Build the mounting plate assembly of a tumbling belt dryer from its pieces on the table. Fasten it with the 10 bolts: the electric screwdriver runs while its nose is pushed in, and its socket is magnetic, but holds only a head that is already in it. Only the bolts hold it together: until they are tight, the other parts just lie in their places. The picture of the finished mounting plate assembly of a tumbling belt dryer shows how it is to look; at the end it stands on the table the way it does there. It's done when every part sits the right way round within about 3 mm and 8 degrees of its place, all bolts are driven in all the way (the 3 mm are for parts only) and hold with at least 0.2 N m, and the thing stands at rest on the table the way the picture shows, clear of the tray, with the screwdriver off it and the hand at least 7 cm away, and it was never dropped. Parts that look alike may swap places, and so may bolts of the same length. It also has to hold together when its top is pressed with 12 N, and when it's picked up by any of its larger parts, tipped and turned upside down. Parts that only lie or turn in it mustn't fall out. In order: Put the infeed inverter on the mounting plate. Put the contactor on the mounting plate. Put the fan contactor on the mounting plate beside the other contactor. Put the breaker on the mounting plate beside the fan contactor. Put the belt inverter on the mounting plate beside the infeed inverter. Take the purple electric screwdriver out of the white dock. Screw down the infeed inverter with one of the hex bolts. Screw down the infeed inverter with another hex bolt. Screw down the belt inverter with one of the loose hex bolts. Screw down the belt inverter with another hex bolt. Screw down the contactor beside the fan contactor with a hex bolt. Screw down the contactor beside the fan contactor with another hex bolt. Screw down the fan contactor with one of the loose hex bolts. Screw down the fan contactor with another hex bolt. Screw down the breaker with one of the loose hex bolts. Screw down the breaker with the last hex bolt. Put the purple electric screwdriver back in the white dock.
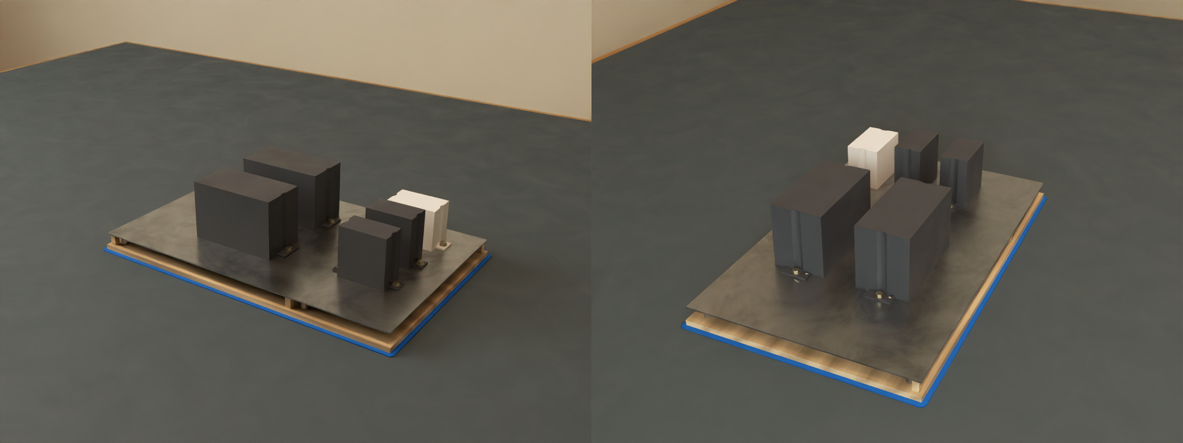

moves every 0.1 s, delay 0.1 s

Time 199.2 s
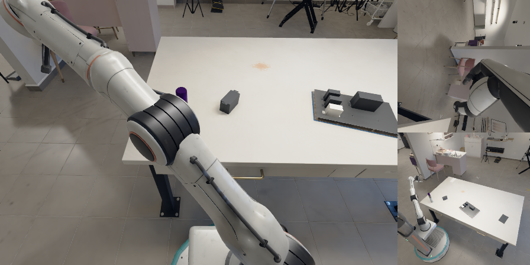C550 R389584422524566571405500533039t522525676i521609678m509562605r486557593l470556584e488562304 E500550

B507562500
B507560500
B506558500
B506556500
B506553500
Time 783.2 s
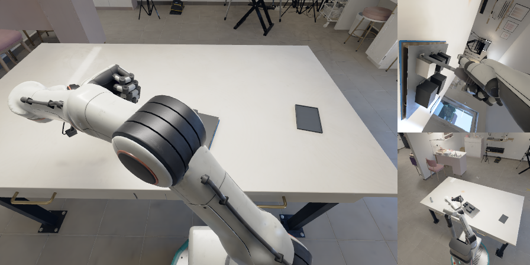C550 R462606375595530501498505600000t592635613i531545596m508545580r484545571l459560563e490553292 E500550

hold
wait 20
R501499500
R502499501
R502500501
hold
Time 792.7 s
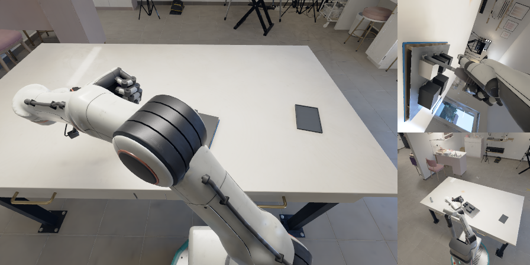C550 R463608375595531501498504600000t592636613i531546596m508545580r484545570l459560563e491553292 E500550

hold
hold
hold
hold
R501502499
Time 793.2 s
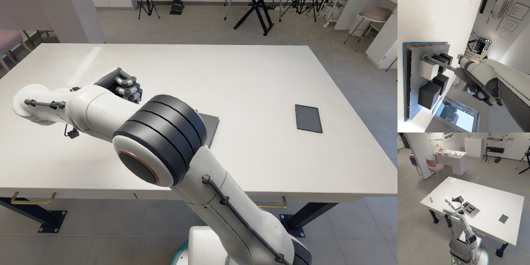C550 R463609375595532501498504600000t592636613i531546596m508545580r484545570l459560563e491553292 E500550

hold
hold
R502502499
hold
hold
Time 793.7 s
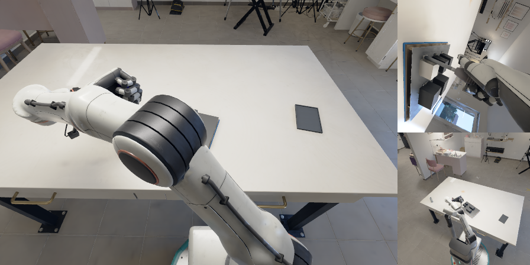C550 R463609375595532501498504600000t592636613i531546596m508545580r484545570l459560563e491553292 E500550

hold
hold
hold
hold
hold
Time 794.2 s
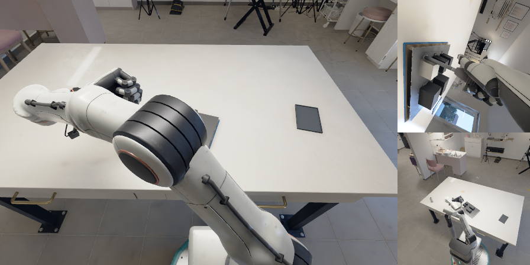C550 R463609375595531501498505600000t592635613i530546596m507545581r484545570l459560563e491553292 E500550

hold
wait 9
R502502500
hold
R502502499
hold
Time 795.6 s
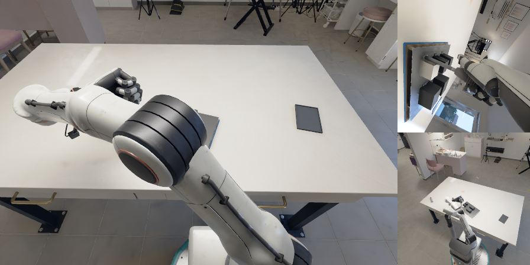C550 R463609375595531501498505600000t592636613i530546596m508545581r484545570l459560563e491553292 E500550

hold
hold
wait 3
R502503499
hold
hold
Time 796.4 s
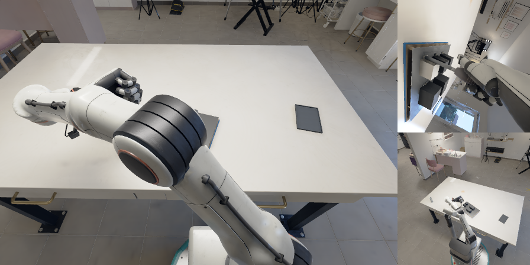C550 R463609375595532501498505600000t592636613i530546596m508545581r484545570l459560563e491553292 E500550

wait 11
R501500499
R500498499
R499497499
R499497499
hold
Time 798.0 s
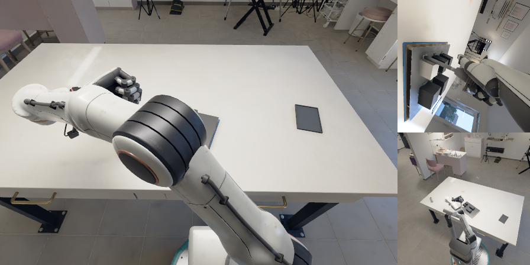C550 R462608375595531501498505600000t592636613i530546596m508545581r484545570l459560563e490553292 E500550

R500498499
hold
hold
hold
hold
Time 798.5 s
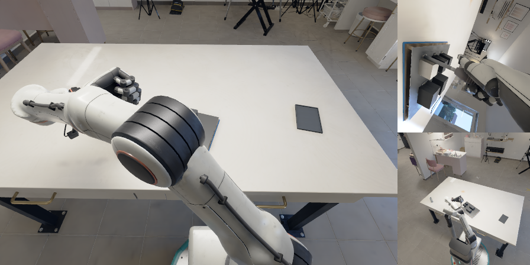C550 R462608375595530501498505600000t592636613i531546596m508545581r484545570l459560563e490553292 E500550

R501500499
R501502499
R502503499
hold
R502501499
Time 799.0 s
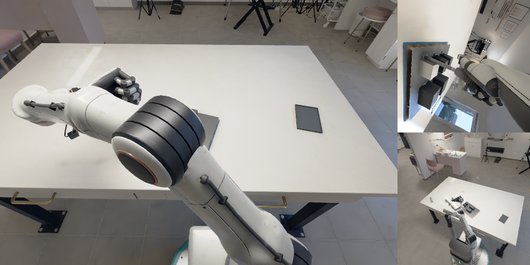C550 R463608375595531501498504600000t592636613i531546596m508545581r484545570l459560563e490553292 E500550

R502501499
R502502499
hold
hold
hold
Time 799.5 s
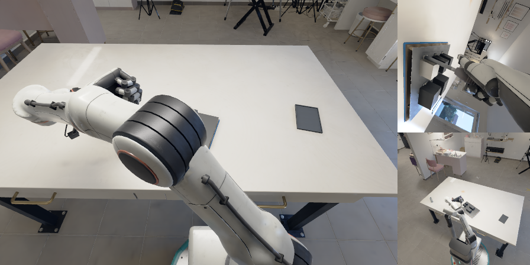C550 R463609375595531501497505600000t592635613i530546597m507545581r484545570l459560563e490553292 E500550

R502502499
hold
hold
hold
hold
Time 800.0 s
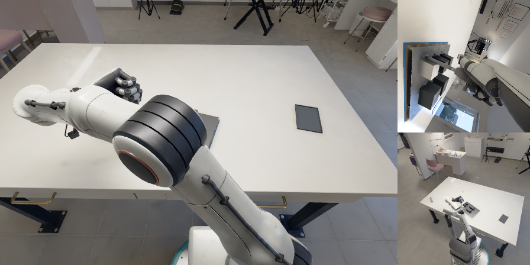C550 R463609375595531501498504600000t592636613i530546596m508545581r484545570l459560563e491553292 E500550

hold
R502502499
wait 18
R500500499
R499497499
R499495499
R499494499
R500490499
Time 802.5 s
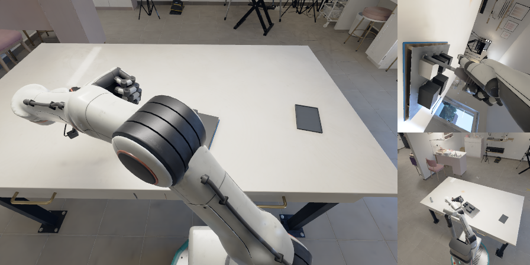C550 R462608375595530501498505600000t592636613i531546596m508545581r484545570l459560563e490553292 E500550

R501489499
R501493499
hold
hold
hold
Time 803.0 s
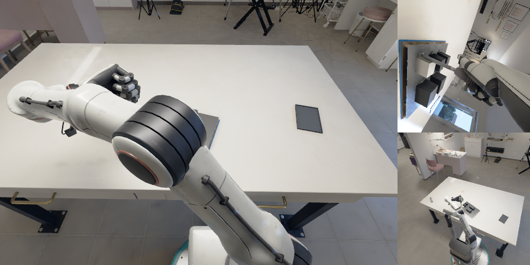C550 R462605375595530501498505600000t592636613i531546596m508545581r484545570l459560563e490553292 E500550

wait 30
R500496500
R499492500
R498485500
R497478501
R496474501
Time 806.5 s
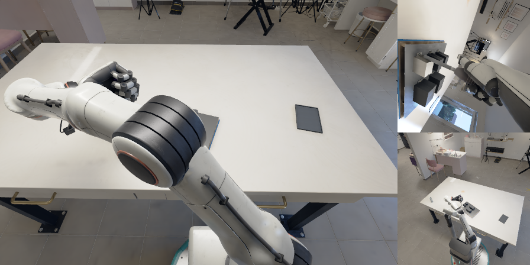C550 R462602375596530501498505600000t592636613i531546596m508545581r484545570l459560563e490553291 E500550

R496475501
R497479500
R499485500
R500491499
hold
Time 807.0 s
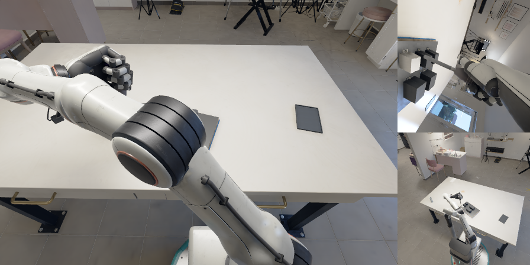C550 R460591376595530501498505600000t592636613i531546596m508545581r484545570l459560563e490553291 E500550

hold
hold
hold
hold
R501496500
R501491500
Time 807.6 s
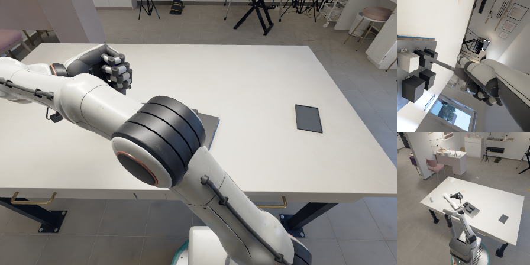C550 R459591376596530501498505600000t592636613i531546596m508545581r484545570l459560563e490553291 E500550

R501483499
R501475499
R500472499
R501477499
R501486499
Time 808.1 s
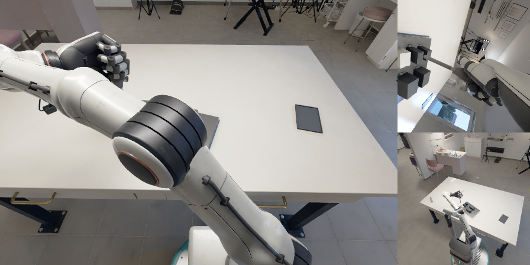C550 R459581376595530501498505600000t592636613i531546596m508545581r484545570l459560563e491553291 E500550

hold
hold
hold
hold
hold
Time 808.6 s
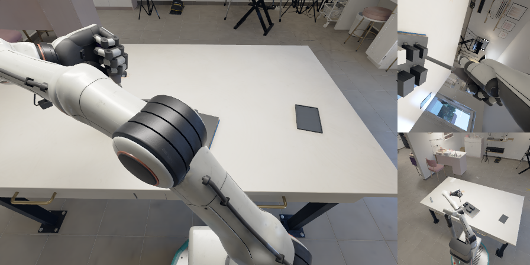C550 R459578376595530501498505600000t592636613i531546596m508545581r484545570l459560563e491553291 E500550

B500501500
B499505500
B497511500
B495517500
B493523500
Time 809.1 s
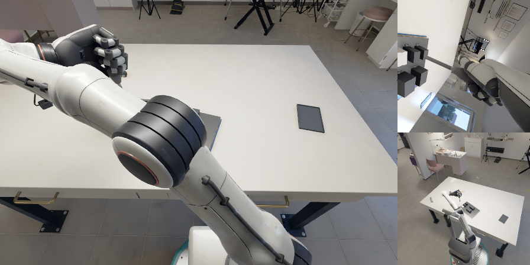C550 R454579375595530500498505600000t592636613i531546596m508545581r484545570l459560563e484553290 E500550

B492529500
B491535500
B490540500
B488545499
B486550499
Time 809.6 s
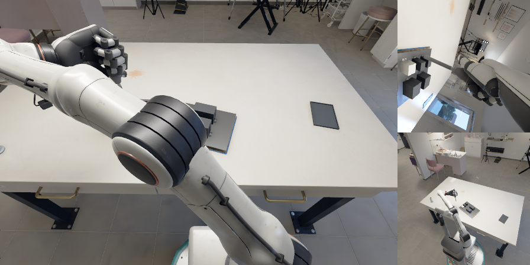C550 R453578372595530501497505600000t592636613i531546596m508545581r484545570l459560563e487552288 E500550

B485554500
B484558500
B484560500
B483563500
B482566500
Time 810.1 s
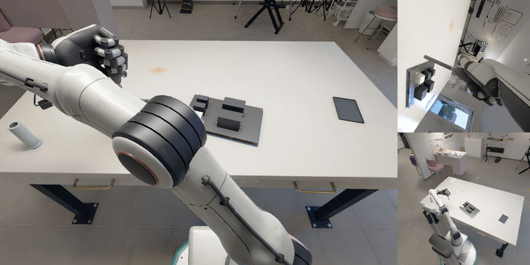C550 R450577374596530500498505600000t592636613i531546596m508545581r484545570l459560563e481551289 E500550

B481569499
B481571499
B481571500
B481571500
B481570500
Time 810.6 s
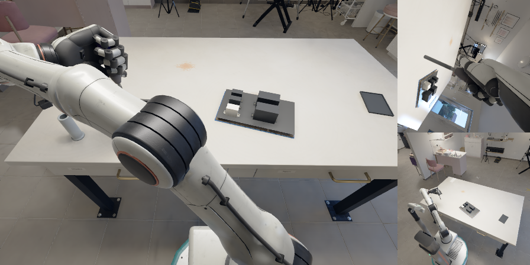C550 R451582375596530501497505600000t592636613i531546596m508545581r484545570l459560563e487557292 E500550

B481570500
B482567500
B482567499
B483565499
B483562500
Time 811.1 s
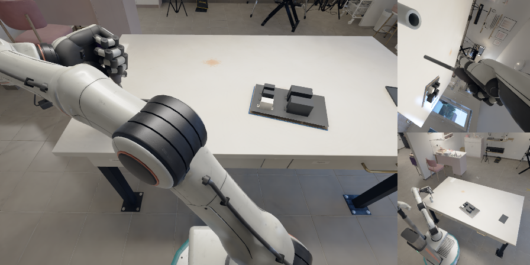C550 R456580374596530500498505600000t592636613i531546596m508545581r484545570l459560563e491555290 E500550

B484559500
B485556500
B486552500
B487546500
B489541499
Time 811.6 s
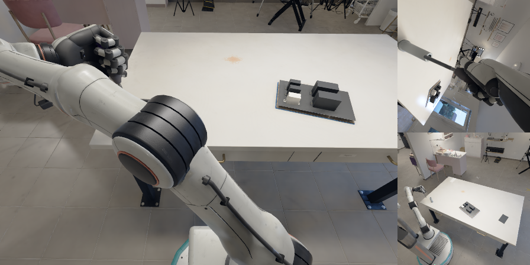C550 R449574372596529501497505600000t592636613i531546596m508545581r484545570l459560563e484548289 E500550

B490536499
B492530500
B493524500
B495519500
B497513500
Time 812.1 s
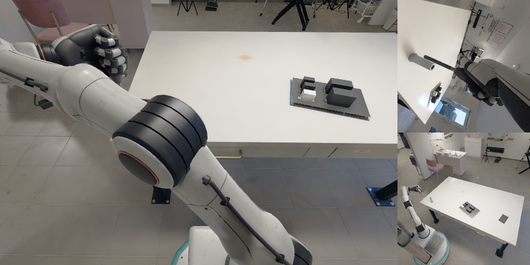C550 R458579374596530501498505600000t592636613i531546596m508545581r484545570l459560563e491554290 E500550

hold
hold
hold
hold
hold
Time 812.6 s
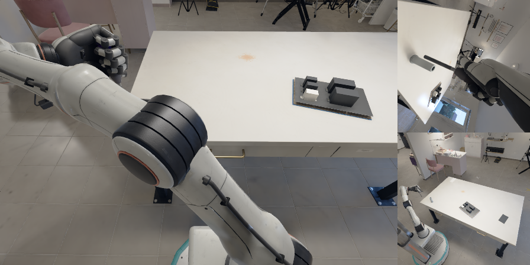C551 R454579374596530500498505600000t592636613i531546596m508545581r484545570l459560563e485553290 E500550

hold
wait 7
R505498501
R510498504500499501500
R518497509500498502500
R526496513500497502500
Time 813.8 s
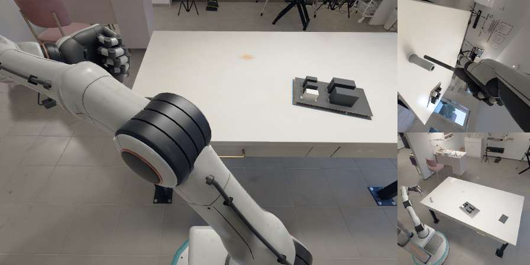C551 R457579376596529501497505600000t592636613i531546596m508545581r484545570l459560563e486552290 E500550

R534495518500497502500
R541495521500496502500
R543495522501495503500
R542495521501495503500
R538496519500495503500
